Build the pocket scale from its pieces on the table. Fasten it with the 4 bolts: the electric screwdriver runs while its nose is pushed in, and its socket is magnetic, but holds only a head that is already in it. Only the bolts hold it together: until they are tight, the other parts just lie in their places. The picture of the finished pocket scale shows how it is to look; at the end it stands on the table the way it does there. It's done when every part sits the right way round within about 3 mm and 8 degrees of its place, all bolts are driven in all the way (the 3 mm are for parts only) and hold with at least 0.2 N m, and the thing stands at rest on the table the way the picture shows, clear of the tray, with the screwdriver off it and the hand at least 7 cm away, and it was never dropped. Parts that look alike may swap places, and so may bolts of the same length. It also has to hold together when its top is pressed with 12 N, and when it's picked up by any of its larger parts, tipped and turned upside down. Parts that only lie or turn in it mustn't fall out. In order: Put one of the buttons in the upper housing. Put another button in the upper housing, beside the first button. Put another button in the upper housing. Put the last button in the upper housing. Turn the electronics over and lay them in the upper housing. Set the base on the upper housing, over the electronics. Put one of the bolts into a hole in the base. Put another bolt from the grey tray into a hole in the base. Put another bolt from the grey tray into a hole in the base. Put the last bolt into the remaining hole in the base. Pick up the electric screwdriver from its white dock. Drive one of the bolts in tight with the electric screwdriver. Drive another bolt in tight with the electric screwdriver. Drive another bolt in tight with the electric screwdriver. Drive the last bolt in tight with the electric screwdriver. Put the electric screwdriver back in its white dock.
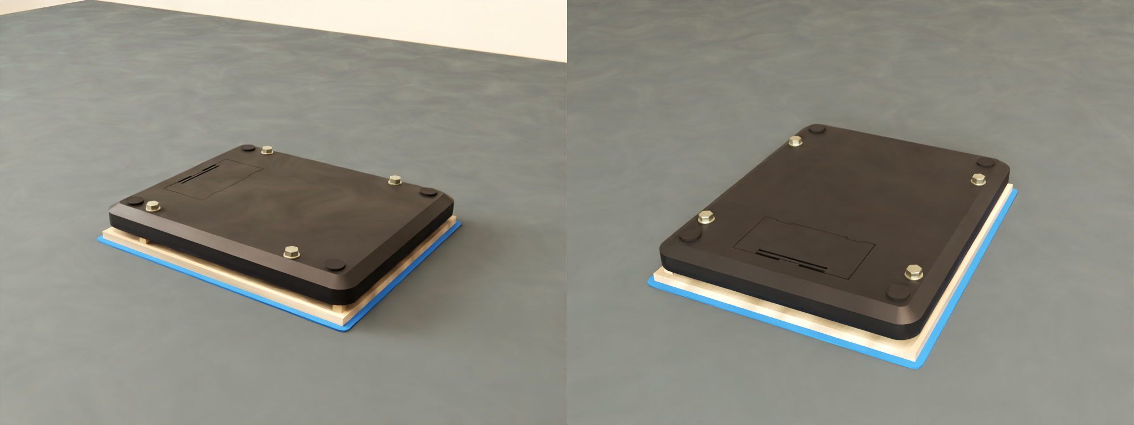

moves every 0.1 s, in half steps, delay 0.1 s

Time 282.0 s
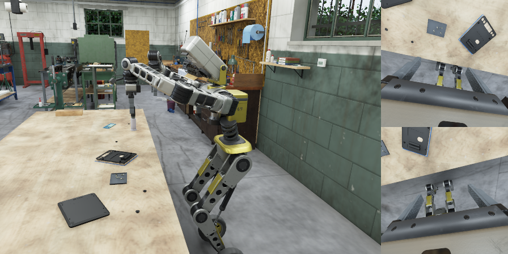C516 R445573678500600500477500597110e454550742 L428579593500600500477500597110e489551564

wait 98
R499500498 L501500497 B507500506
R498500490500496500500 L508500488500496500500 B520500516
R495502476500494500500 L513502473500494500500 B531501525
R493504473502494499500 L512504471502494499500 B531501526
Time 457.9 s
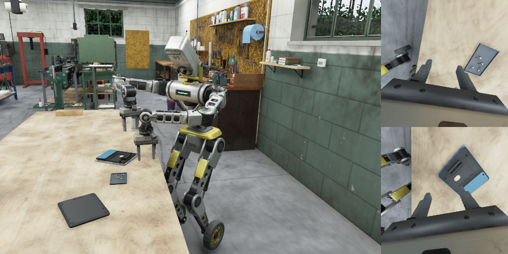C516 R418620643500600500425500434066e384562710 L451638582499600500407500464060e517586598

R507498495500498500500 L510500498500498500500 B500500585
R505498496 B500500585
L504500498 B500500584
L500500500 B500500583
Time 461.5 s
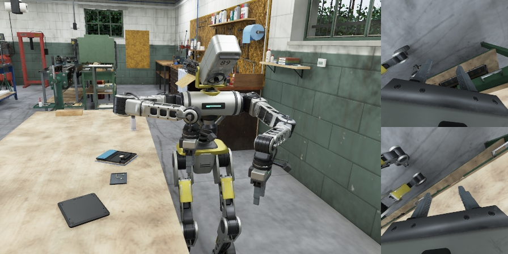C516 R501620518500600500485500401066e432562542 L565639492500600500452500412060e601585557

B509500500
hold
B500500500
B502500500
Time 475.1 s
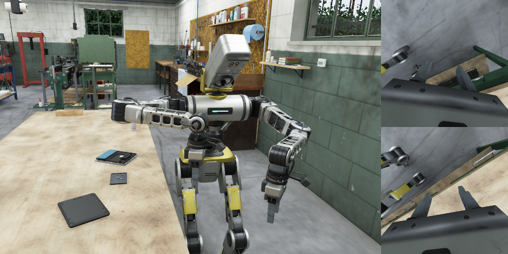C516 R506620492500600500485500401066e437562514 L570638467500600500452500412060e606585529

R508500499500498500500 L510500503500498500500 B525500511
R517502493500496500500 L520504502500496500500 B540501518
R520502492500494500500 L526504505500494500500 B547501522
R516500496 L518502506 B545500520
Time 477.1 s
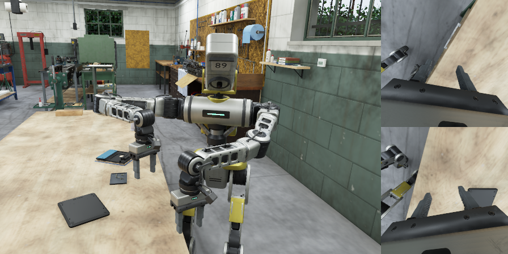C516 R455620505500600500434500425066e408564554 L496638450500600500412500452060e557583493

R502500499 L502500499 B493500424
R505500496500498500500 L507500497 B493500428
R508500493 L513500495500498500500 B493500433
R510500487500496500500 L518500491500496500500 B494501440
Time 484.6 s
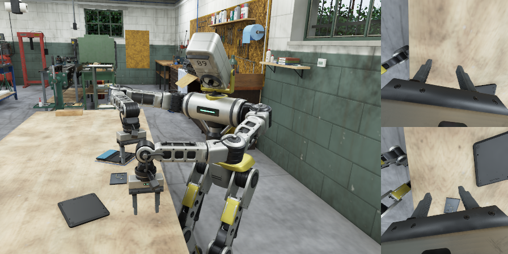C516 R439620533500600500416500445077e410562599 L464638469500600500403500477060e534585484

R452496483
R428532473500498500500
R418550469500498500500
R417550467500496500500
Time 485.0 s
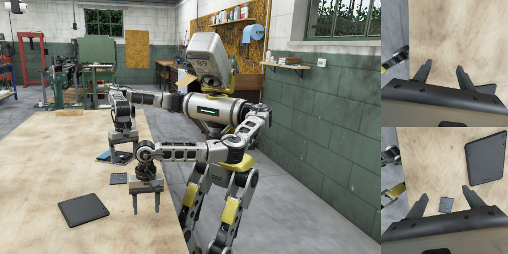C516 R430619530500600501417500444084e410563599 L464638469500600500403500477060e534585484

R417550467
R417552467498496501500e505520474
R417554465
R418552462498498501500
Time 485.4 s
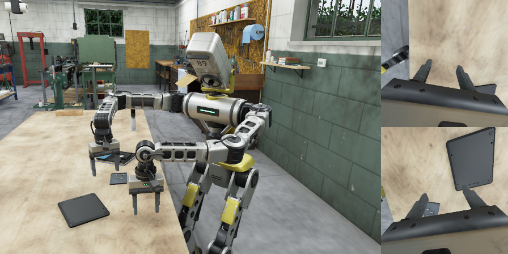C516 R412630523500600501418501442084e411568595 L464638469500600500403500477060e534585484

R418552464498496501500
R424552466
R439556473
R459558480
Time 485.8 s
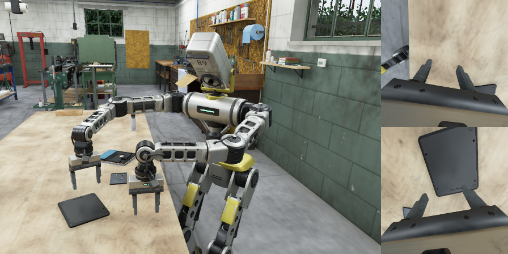C516 R395641516501600500420501441084e414575584 L464638469500600500403500477060e534585484

R478550488
R491538495500498500500
R498520496
hold
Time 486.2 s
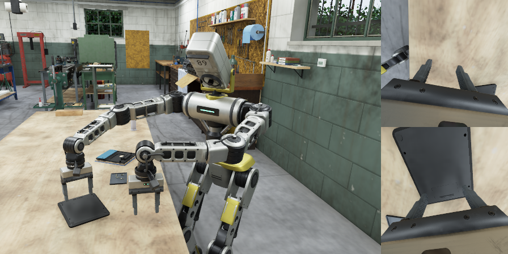C516 R389652513501600500420501440084e418581577 L464638469500600500403500477060e534585484

R500500500499500503500
hold
hold
hold
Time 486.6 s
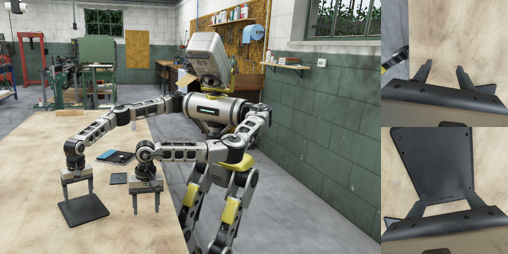C516 R389653513500600500420500440084e418582578 L464638469500600500403500477060e534585484

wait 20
R499506498
R497512499
R497514499
R500512500
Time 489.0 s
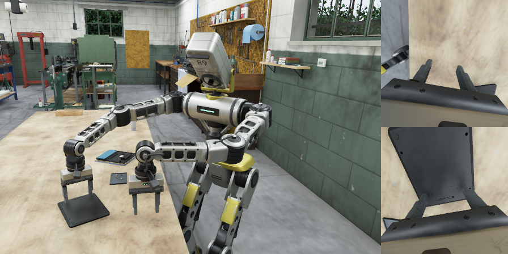C516 R389653513500600500420500440084e419582577 L464638469500600500403500477060e534585484

R500510500
R502508499
R513508505500510500500
R529508512499520498500e483490527
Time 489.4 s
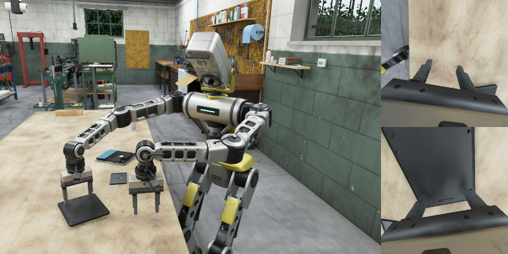C516 R389655513500600500420500440084e419583576 L464638469499600500403500477060e534585484

R545508520499528498500
R556506525502532499500
R561506527502536499500
R562506524499536498500
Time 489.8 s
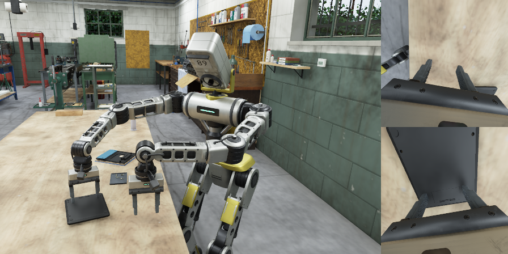C516 R396655517500600500410500456083e415581584 L464638469500600500403500477060e534585484

R561506523499536498500
R559506523501536497500
R561506523501536497500
R563506522502538499500e493492516
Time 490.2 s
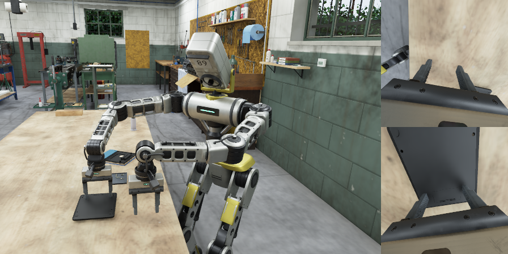C516 R408655521500600500402500481083e412579590 L464638469500600500403500477060e534585484

R564506519500538500500
R563504517501536497500
R561504516501534497500
R555504514500534500500
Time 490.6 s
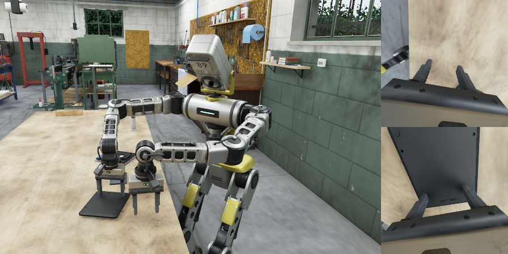C516 R420655525500600499400500508084e411578593 L464638469499600500403500477060e534586484

R546504511500528500500
R534504510501518497500
R519498505501510497500
R507490501
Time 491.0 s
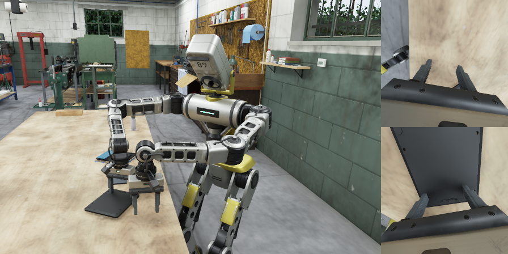C516 R429655527500600500404500528084e411578594 L464638469500600500403500477060e534586484

R502480499
R500472500
R500480500
R499492498
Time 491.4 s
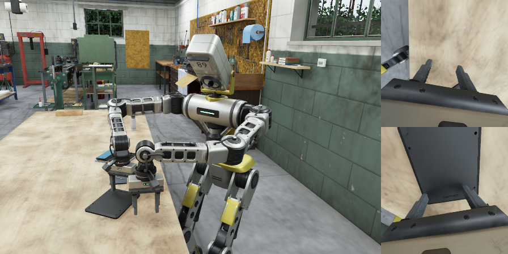C516 R430652528500600500404500529084e411577594 L464638469500600500403500477060e534586484

hold
R500500500
hold
hold
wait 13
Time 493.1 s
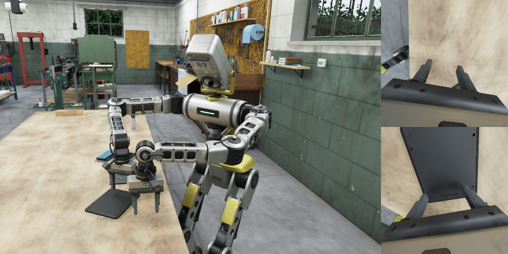C516 R430651527500600500404500529084e411576594 L464638469500600500403500477060e534586484

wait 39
R500496500500498500500 L500494500500502500500
R498482501500496500500 L499474503500510500500
R493468499500488500496 L494458511500524500520
R483458496500470500500 L485460528501550502500
R472458494500454500500 L477476544503572501500
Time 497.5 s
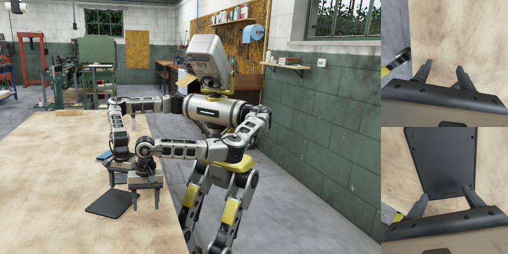C516 R430647527500600500403500525082e411575595 L463634470500600500401500485065e534584484

R464472495501442497500 L472498553502584499500
R457488496501436497500 L472514557502586499500
R455500495502434499500 L470524560503586501500e475504519
R453506496502432499500 L470524560503586501500
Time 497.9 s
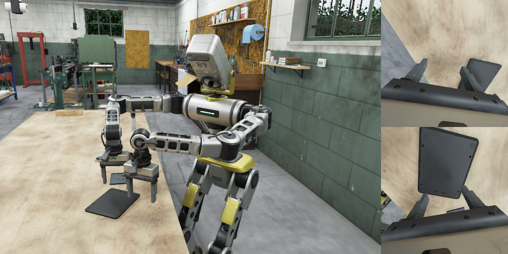C516 R423641526502600500401502486080e410573596 L458632480500600502409499542080e529583487

R453508496502432499500 L470524560503586501500
R453510496501432497500 L470528560503588501500
R454510493499432498500e503502490 L470528558501588502500
R456514492499432498500 L472528557501586502500
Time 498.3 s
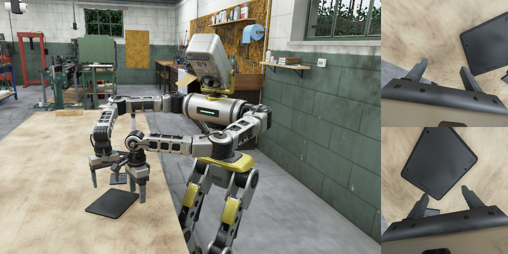C516 R412642525502600503420503440080e411574595 L451637493500600503453497588080e523585492

R458526493500436500500 L475536556503584501500
R464538495502446499500 L477544550503578501500
R474540495500460500500 L483550537503560501500
R486536497500476500500 L490552523501542502500
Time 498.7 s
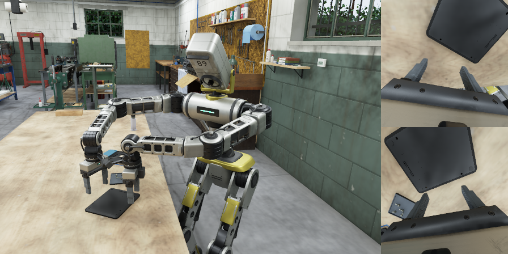C516 R404648524502600504455505411080e412577592 L446645505501600504512496599080e517588499

R493530499500488500500 L496544512501524502500
R497524499500494500500 L500532504500512500500
R498512501 L501516502500504500500
hold
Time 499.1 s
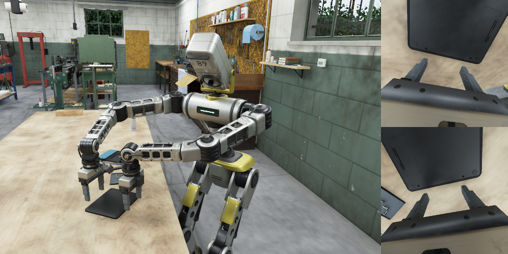C516 R401654524502600504466505406080e413580590 L445654508502600504533495594080e515592503

hold
L500500500
R500500500
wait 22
R500502500
R500506500 L499504498
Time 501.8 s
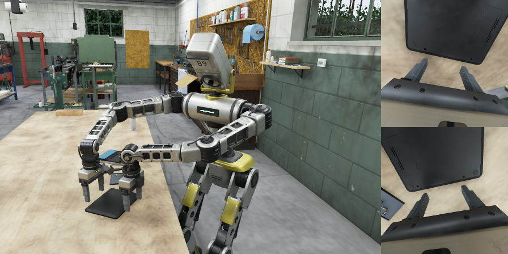C516 R401655524502600504466505406080e413581590 L445655508502600504533495594080e516592503

R502508499 L497508499
R502510499 L498512501
R500510500 L498512501
R500510500 L498510501
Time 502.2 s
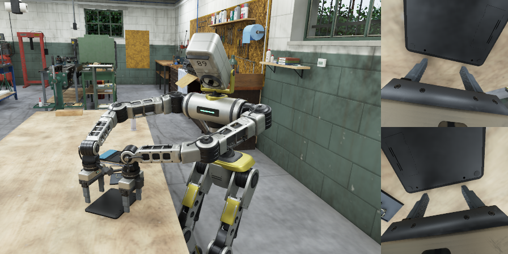C516 R402656524502600504466505406080e413581590 L444656508502600504533495594080e515593504

R501508497 L497506503
R505504496 L495502504
R507500497 L493500503
R509498496 L489500505
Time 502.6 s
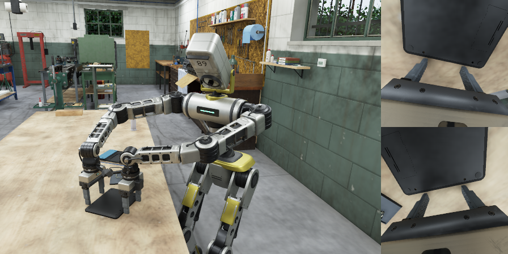C516 R402658523502600504466505406080e413582589 L444658509502600504534495594080e514593505

R509498496 L489500505
R513500495 L489500505
R517502493 L485498506
R520502492 L483500507
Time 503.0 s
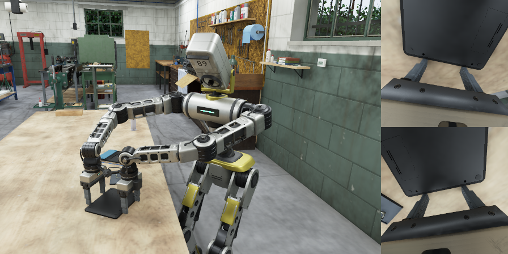C516 R403658523501600505466505406080e413582589 L443658509503600504534495594080e512593507

R522500491497500497500 L481498508
R522494491494498496500 L482494509499498507500
R523488488492498497500 L482486509497498508500
R524480490492498497500 L483478511496498510500
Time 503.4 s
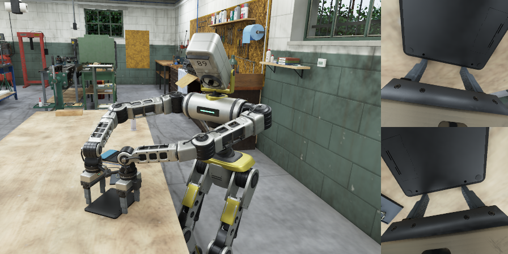C516 R403657523499600504465504406080e413582590 L442658509504600503534496594080e511593509

R525478492493498494500 L483476511497498510500
R525486492 L483482511
hold
hold
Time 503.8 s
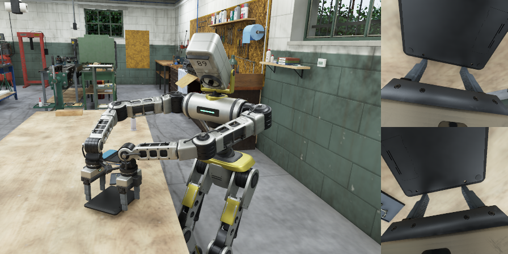C516 R403654523497600501466500406080e412580592 L442655509503600499534499594080e512591507

hold
L482494509501498508500
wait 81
R525498492
R525484492 L482480509
R527468491 L482462509502498506500
R532458489498500490500 L488450507
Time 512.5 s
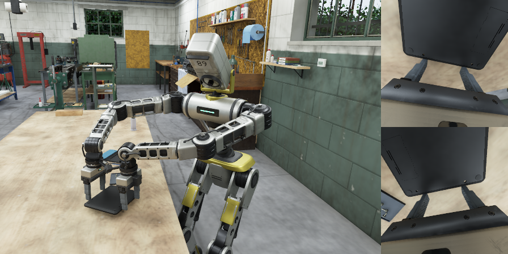C516 R403653523497600501465500406080e412580592 L442654509504600499534499594080e512591507

R540458488 L496448506502500506500
R562472488498502490500 L515462505503502507500
R582486488498506490500e500490496 L533478502503506507500
R592496488498508490500 L541490500503508507500e551502445
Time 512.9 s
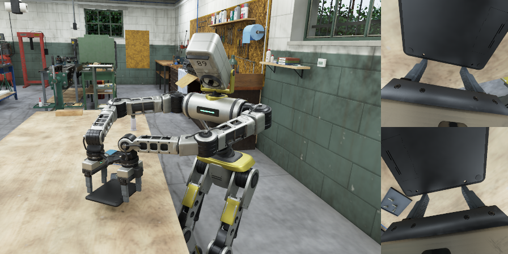C516 R406645523498600502464501407080e411577593 L446645508505600499536499593080e515588502

R594498487496508491500 L544492501503508507500
R594496487496510491500 L544494501504510509500
R597498488496510491500 L544498501506510508500
R598496486496510491500 L542496502505510507500
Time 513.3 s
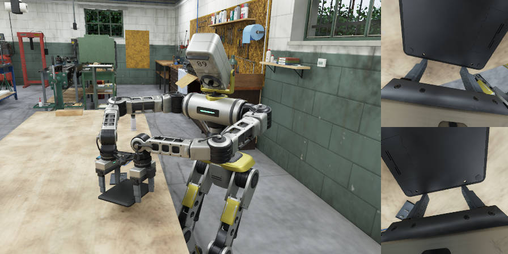C516 R420645523498600502457501410080e411575592 L459645505505600498542500591080e526589490

R598498486496508491500 L542494502505508507500
R598498486494508492500 L542494502506508508500
R598498486494510492500 L545492503506510508500
R601496487494510492500 L545492503506510508500
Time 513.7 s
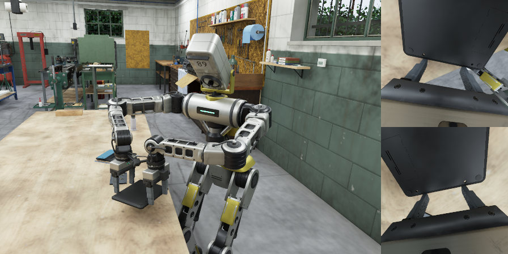C516 R433645523498600503452501413080e413575588 L470645502506600498548499588080e538590483

R598496486494510492500 L542494502506510508500
R593496484494508490500 L538496504507508508500
R588496483494508490500 L535496505507508508500
R577494483492506490500 L525496509506506508500e539494489
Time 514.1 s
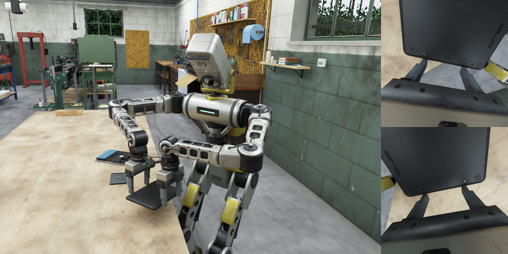C516 R450645522498600503444502417080e415576582 L485644499505600497556499583080e550590478

R564494482493504492500 L511496511506504508500
R545494484 L495494515
R533496484
R528496484492500490500
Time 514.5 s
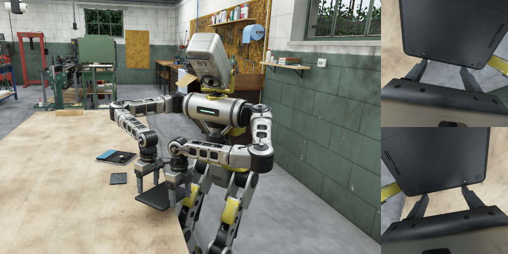C516 R458645522498600504441502419080e418577577 L492644497506600497559499581080e557589476

L480496519
hold
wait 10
R527494482 L479496517 B495500504
R530494479492498490500 L485496515 B487500512
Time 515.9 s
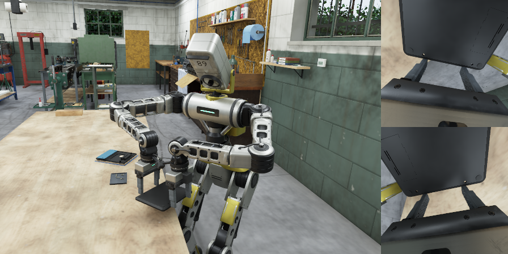C516 R458645522498600504441502419080e418577577 L492644497506600497559499581080e557589476

R539492473492496490500 L495494513506496510500 B478500520
R544492471492492490500 L503494512506492510500 B469499528
R547494468492492490500 L504494509506492510500 B461499536
R549494471492492490500e519498473 L504494509506492510500 B453498543
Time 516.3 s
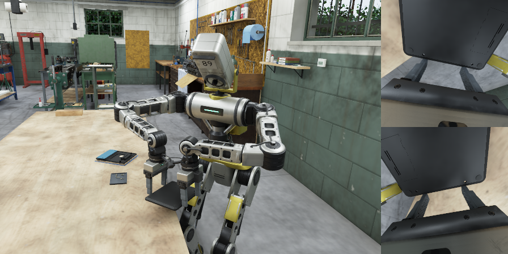C516 R466645522498600504446502416080e425577576 L502644500506600497554499584080e571589484

R550494473493494492500 L503494507505492511500 B446498549
R548492476494494492500 L499496509 B441497554
R547492478494494490500 L497494508504494509500 B437496559
R545494484 L493496509504494509500 B433496562
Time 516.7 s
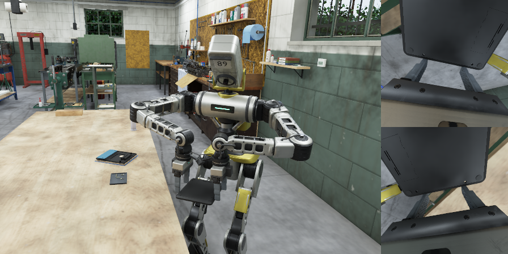C516 R496645530497600503465502406080e444577575 L535644515506600499535499594080e604589509

R545494488495496489500 L491496510 B430496564
R542492491495496489500 L487496510503496512500 B429496565
R536494494 L480496508 B430496565
B431496564
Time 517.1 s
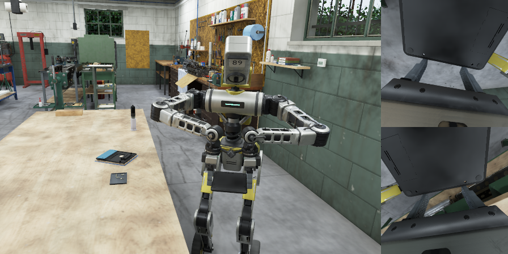C516 R526645548497600503486502401080e467577582 L568644542506600500514499599080e636589550

B434496561
R525494503 L467496503 B437496558
R519494505499502487500 L461496501500502511500 B442497553
R516494507499504487500 L458496498500504511500 B448498548
